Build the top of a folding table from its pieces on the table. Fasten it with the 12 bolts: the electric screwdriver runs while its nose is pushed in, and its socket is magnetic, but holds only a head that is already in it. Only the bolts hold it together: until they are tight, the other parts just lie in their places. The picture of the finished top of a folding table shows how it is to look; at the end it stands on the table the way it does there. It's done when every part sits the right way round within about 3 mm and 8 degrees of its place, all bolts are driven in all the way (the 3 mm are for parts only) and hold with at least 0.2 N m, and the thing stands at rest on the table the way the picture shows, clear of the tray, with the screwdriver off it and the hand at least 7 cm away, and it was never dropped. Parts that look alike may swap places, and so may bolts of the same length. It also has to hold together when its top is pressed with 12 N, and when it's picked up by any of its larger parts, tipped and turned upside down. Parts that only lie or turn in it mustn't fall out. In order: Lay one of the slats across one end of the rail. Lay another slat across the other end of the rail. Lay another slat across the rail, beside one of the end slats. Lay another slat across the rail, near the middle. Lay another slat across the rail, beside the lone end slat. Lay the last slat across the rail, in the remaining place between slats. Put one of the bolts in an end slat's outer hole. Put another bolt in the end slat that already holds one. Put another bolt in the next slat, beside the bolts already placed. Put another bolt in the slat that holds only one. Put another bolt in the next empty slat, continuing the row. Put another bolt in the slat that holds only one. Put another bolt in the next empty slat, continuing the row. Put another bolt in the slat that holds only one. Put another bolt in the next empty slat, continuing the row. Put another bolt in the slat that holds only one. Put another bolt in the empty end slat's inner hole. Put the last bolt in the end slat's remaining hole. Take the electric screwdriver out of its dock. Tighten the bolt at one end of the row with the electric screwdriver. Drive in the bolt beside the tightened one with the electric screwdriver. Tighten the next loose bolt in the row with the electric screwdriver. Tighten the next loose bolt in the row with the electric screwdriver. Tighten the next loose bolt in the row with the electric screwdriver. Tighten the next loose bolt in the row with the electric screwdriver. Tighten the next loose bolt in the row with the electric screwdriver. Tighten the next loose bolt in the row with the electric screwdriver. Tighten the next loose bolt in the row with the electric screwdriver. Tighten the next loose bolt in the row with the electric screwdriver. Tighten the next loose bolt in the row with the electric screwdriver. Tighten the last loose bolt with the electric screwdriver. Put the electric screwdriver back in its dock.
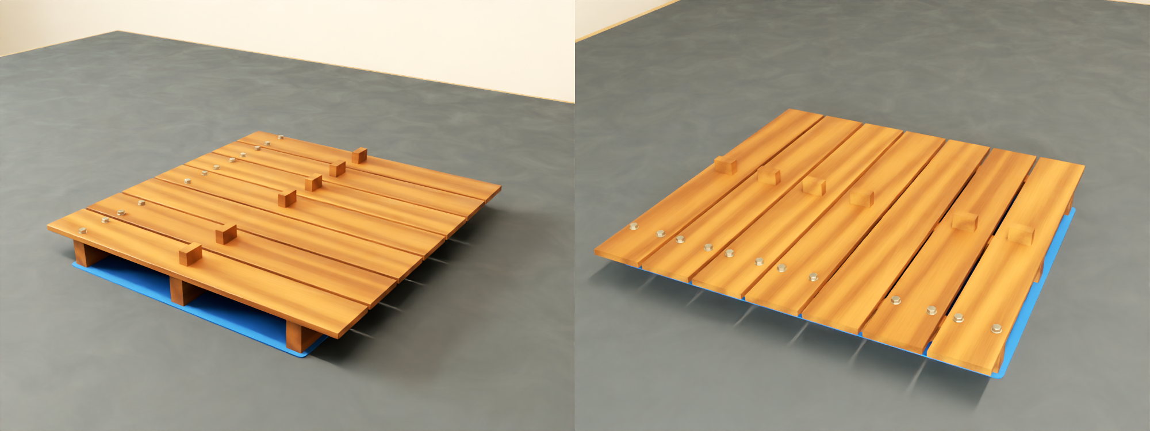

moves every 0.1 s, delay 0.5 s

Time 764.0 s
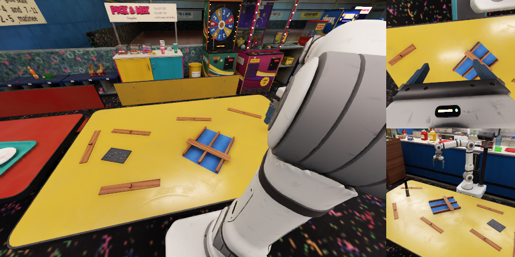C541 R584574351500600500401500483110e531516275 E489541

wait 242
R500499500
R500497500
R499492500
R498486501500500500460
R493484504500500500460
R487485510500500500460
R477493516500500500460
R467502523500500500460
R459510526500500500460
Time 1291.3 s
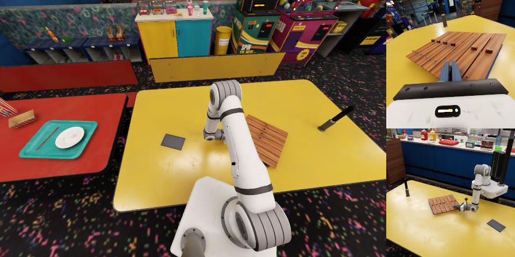C554 R579683366596525509506513401006e528577344 E522555

hold
R500500500
R500501500
hold
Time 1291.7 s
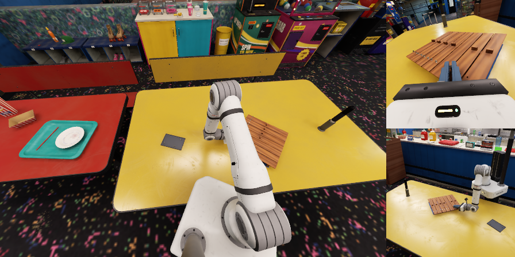C555 R579684366596525509506513401006e528578344 E522555

hold
hold
hold
hold
hold
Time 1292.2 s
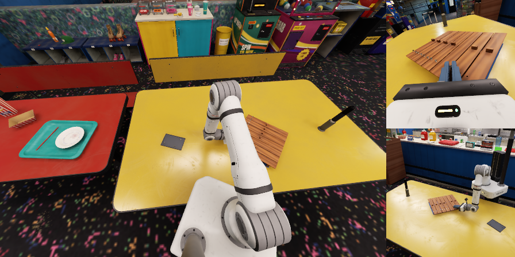C555 R579684366596526509506513401006e528578344 E522555

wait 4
R500500500
R500501500
R500502500
R500502500
hold
R501501500
hold
R500500500
hold
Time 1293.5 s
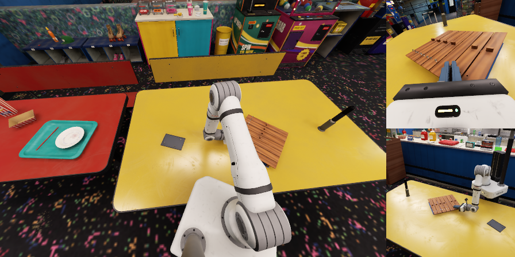C555 R579685366596526509506513401006e528579345 E522555

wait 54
R500500500500500500515
R500501500500500500505
hold
hold
hold
hold
hold
R500500499
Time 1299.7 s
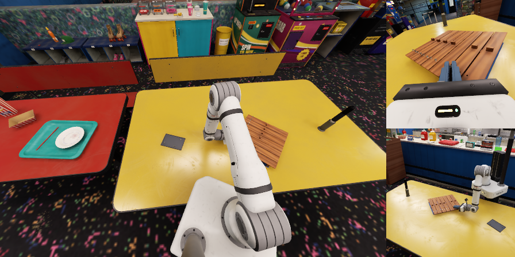C554 R579685367596525509506513401006e528579345 E522555

R500499499
R500495500
R500490500501500501503
R495486500502500502503
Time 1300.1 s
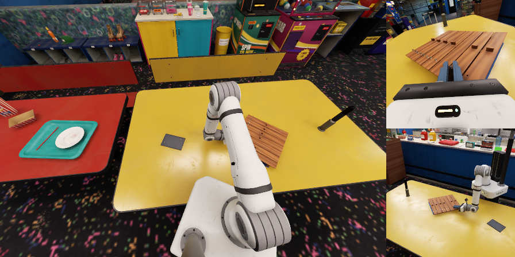C554 R579685367596525509506513401011e528579345 E522555

R488484500503501504503
R478485500504502509496
R469487499506502513500
R462488499508503515500
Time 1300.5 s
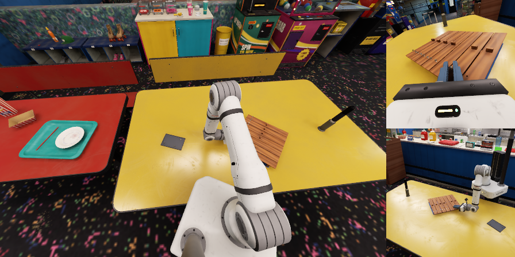C555 R579683366596526509506513401011e528577344 E522555

R458490499508504517507
R458493501508505518500
R458495500508505518500
R458497500507506518500
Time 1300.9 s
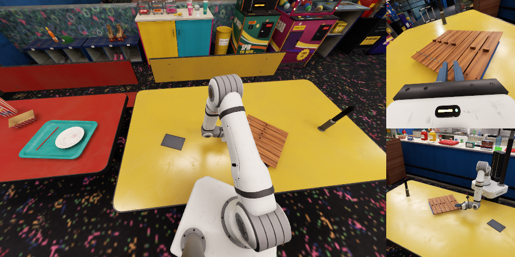C555 R570677366593536510503520402013e524566338 E522555

R457498499507506518500
R458499500507507517500
R458499500506507517500
R458499501505507517500
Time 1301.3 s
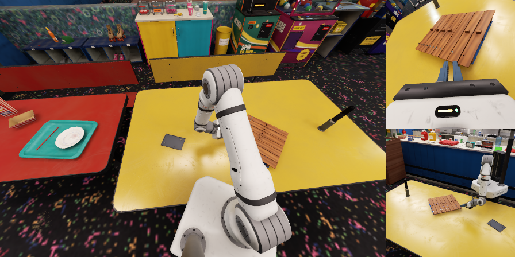C555 R553673366582556510491530405010e518555329 E522555

R458499501505507518500
R458500500505508518500
R458501500505509518500
R457502500504509517500
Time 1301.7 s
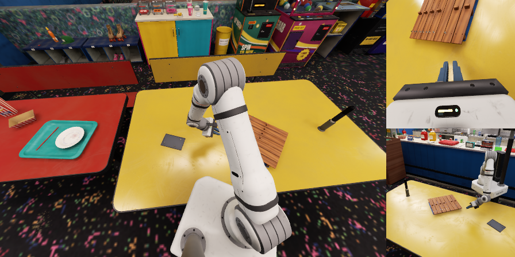C555 R536672366567574509474535410010e516548322 E522555

R457502501503509518500
R457503500502509518500
R457504500502510518500
R457506499502510518500
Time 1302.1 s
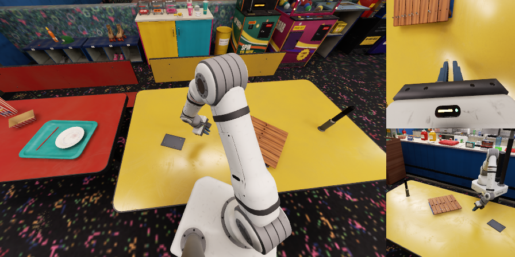C554 R519672366548587509455533417010e514543317 E522555

R458508499501510518500
R460510498500509517500
R461511499500509516500
R468512500500507513500
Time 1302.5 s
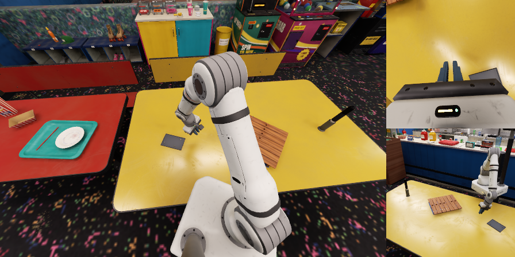C554 R501673366526596508438523425010e512542315 E522555

R478513500499505510500
R488511499499503506500
R495507499
hold
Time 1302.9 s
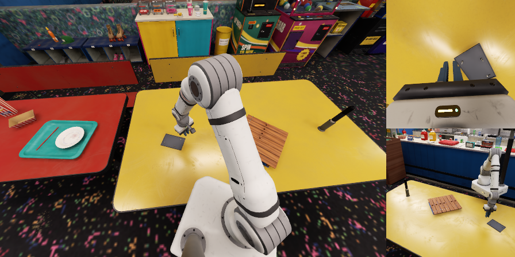C555 R484676366504600507424507435010e510544315 E522555

hold
hold
hold
R500500500
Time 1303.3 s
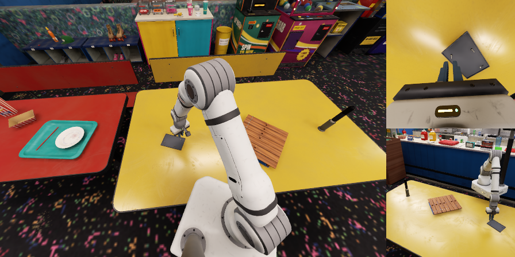C555 R478680366495600506421500439010e508547317 E522555

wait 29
R500501500
R500504499500501500500
R501508498500502500500
R502515497500503500500
R502519496500504500500
R502518496500504500500
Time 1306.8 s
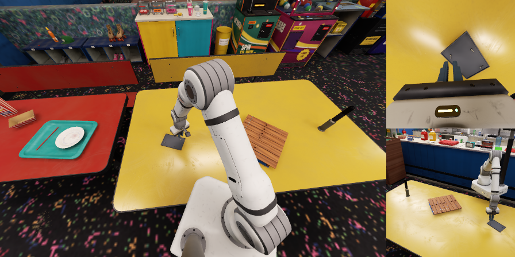C555 R478681366495600506421500439010e508547318 E522555

R501513497
R500508499
R500506500
R500505500
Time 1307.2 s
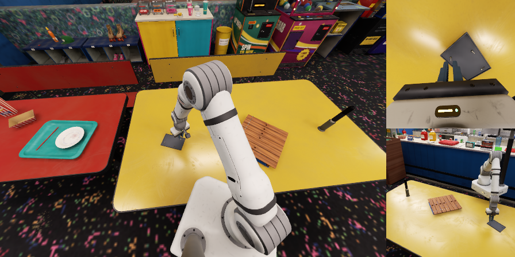C554 R479685365495600507419500441010e506550320 E522555

R500504500
R500504500
R500504500
R500504500
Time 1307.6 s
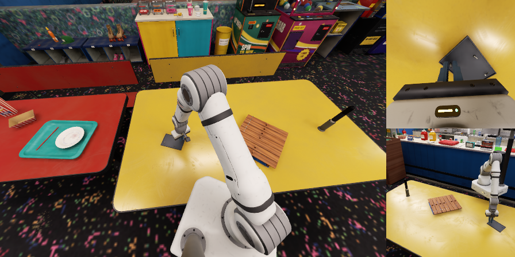C555 R479690364495600507417500444010e505553321 E522555

R500503500
R501502500
R501503500500500500490
hold
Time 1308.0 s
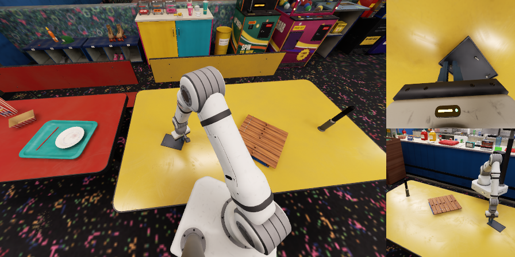C555 R479692364495600507417500444010e505554322 E522555

hold
hold
hold
hold
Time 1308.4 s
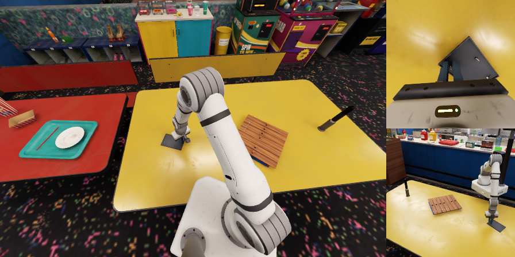C554 R479693364495600507417500444010e505555323 E522555

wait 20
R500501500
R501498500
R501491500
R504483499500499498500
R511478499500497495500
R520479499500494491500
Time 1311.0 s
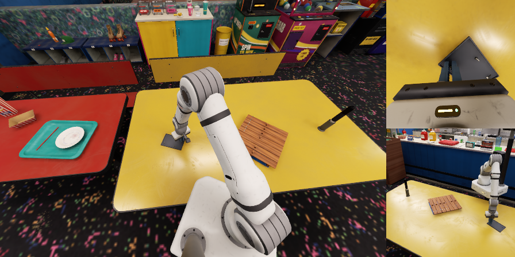C554 R479693364495600507417500444006e505555323 E522555

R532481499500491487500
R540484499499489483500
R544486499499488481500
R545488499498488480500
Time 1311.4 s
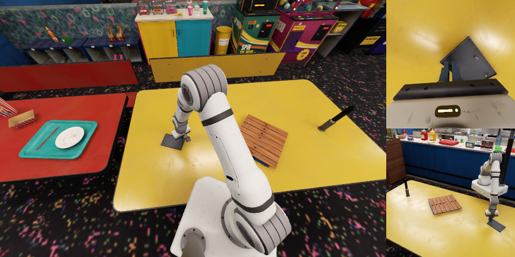C554 R481687364498600507419502442006e506550320 E522555

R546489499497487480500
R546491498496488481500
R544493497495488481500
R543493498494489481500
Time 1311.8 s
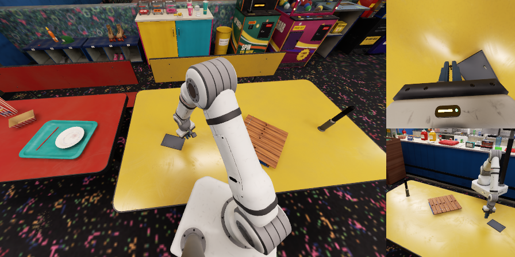C555 R496680363518598507430518431006e510546317 E522555

R544494498494489480500
R545495499493489480500
R545496498492490480500
R545496498492490480500
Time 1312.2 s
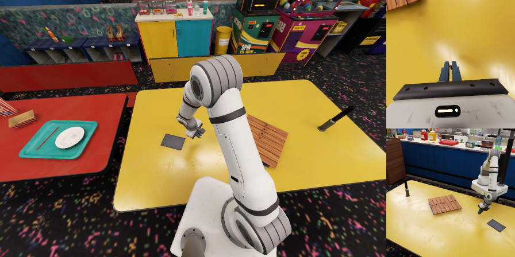C555 R514677362542590507450530419006e512545318 E522555

R545497498491491481500
R546498499490492481500
R546499498489492480500
R545499498489492480500
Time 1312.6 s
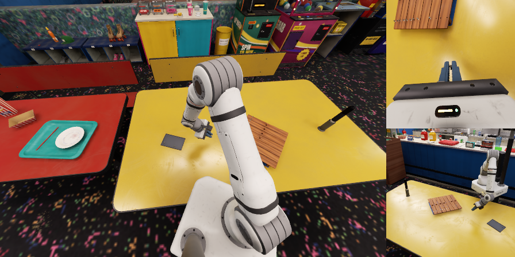C554 R532674362564577507472532410006e513548321 E522555

R545500498489493480500
R545502498489495481500
R542506498489496482500
R534509498491496485500
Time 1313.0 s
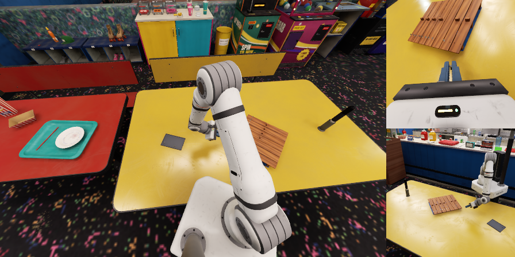C555 R550674361581558507491524403006e516554328 E522555

R523512498494497490500
R513512498496499494500
R506511499
R502508500
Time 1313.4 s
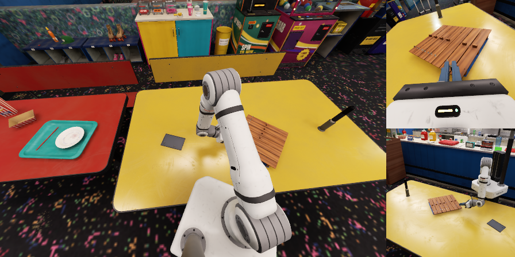C555 R568675361593535506503509400006e522565337 E522555

R500505500
hold
hold
hold
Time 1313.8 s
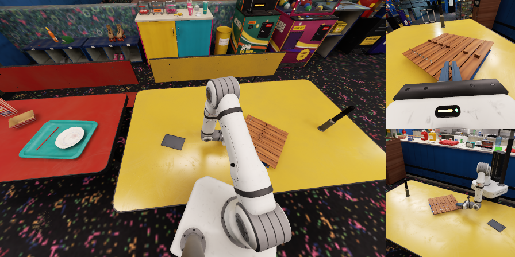C555 R575680360596526506506502400006e524574342 E522555

hold
R500500500
hold
hold
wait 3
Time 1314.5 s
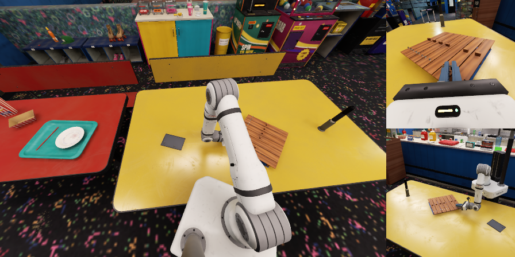C555 R575681360596526506506502400006e524575342 E522555

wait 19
R500501500
R499502502
R499503503
R500504502
R500504500
R500503500
R500502500
R500501501
R500501501
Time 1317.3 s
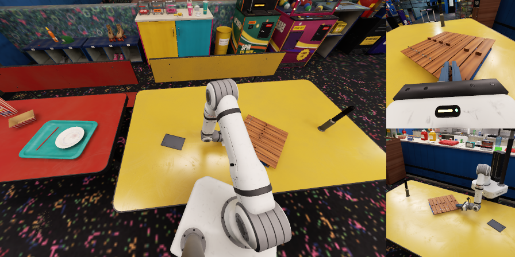C555 R575682361596526506506502400006e524576343 E522555

R499501500
hold
R499500499
R499500499
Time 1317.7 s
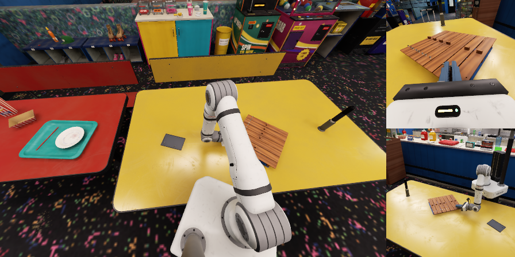C555 R575684361596526506506502400006e524577343 E522555

R500500499
R500501499
R501501499
hold
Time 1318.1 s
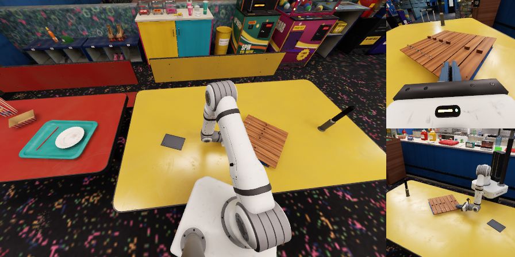C555 R575684361596526506506502400006e524577343 E522555

R501500500
hold
R501500501
R500501501
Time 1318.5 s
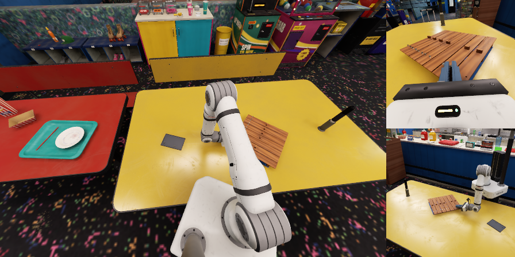C555 R575684361596526506506502400006e524578343 E522555

R500502500
hold
R499501499
hold
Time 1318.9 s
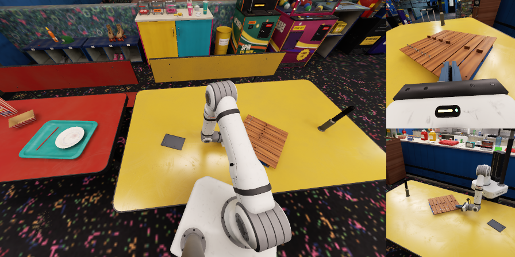C555 R575684361596526506506502400006e524578343 E522555

R500502500
R500501500
hold
hold
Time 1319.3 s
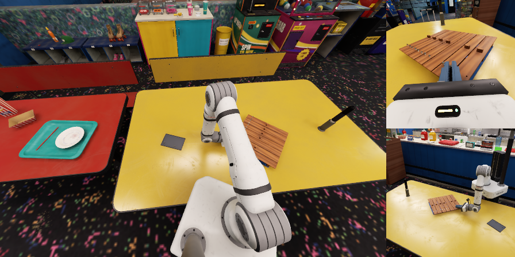C555 R575685361596526506506502400006e524578344 E522555

hold
hold
hold
hold
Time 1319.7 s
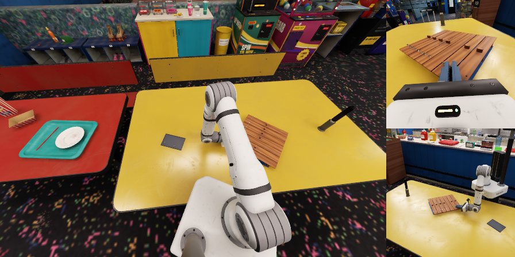C554 R575685361597525506506502400006e524579344 E522555

hold
hold
hold
hold
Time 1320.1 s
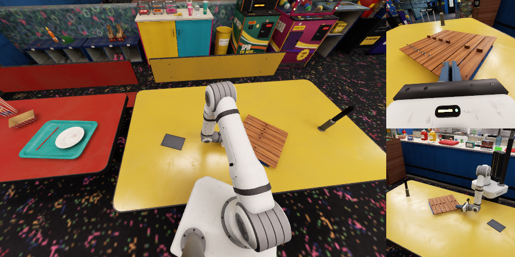C554 R575685361597525506506502400006e524579344 E522555

hold
hold
hold
hold
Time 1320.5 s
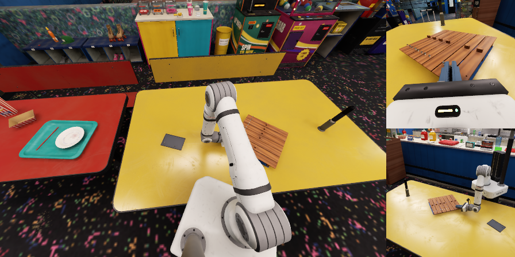C554 R575685361596525506506502400006e524579344 E522555

hold
hold
hold
hold
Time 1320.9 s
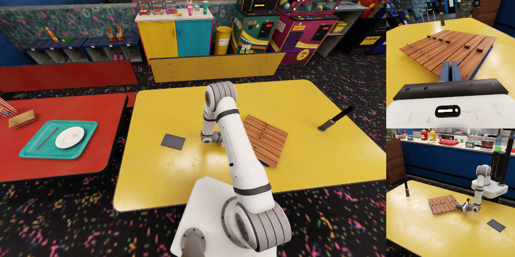C554 R575685361596525506506502400006e524579344 E522555

hold
hold
hold
hold
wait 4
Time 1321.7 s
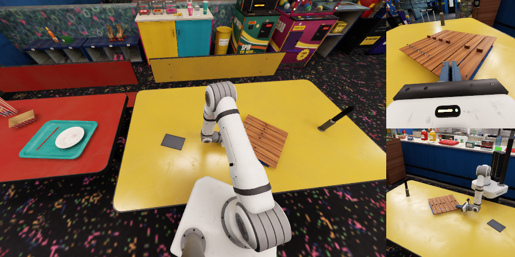C554 R575685361596525506506502400006e524579344 E522555

hold
hold
hold
hold
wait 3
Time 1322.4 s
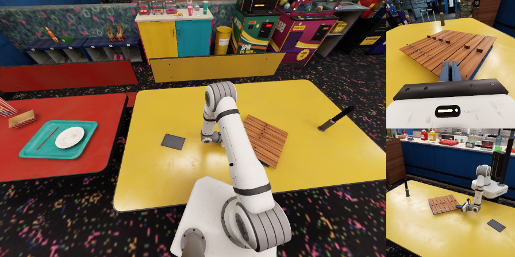C554 R575685361596525506506502400006e524579344 E522555

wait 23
R500501500500499500515
R500501500500499500504
hold
hold
hold
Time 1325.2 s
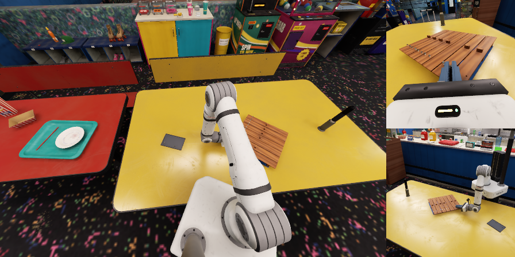C554 R575685361596525506506502400006e524579344 E522555

hold
hold
R500500500
R500496500
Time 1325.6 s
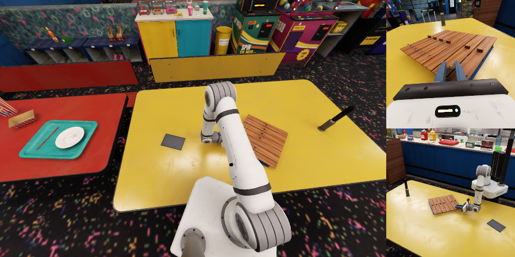C554 R575685361597525507507502400016e523579344 E522555

R500491500
R496487500499500502500
R489485500497500503500
R480484500494499506500
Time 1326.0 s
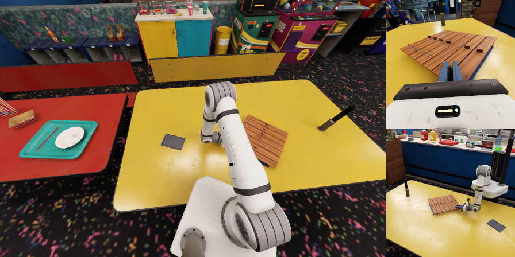C554 R575685361597525507507502400010e524579344 E522555

R469485499491498509500
R462488498489497511500
R457491499487496512500
R456493500487495513500
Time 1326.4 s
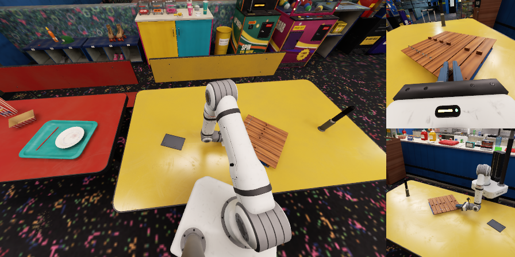C555 R574681361596527507507501400010e523573341 E522555

R455493500488494513500
R456494500488494513500
R456495502488494513500
R457496502488494514500
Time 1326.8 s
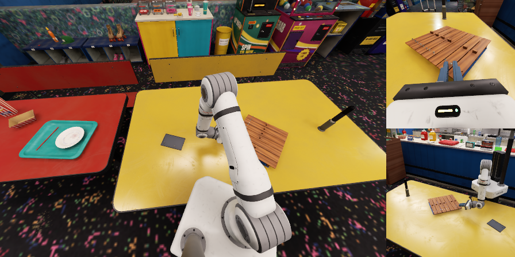C554 R561675361591540506511489401010e516562333 E522555

R456497500489493514500
R455498499489492514500
R454499499489491514500
R454499499490491514500
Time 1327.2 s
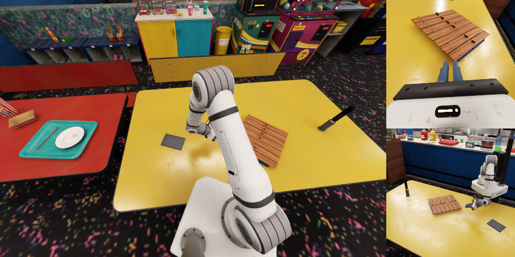C554 R542672361582557505523475406010e511554325 E522555

R454500499491491514500
R454500499491491514500
R455501498491491514500
R455501498492490514500
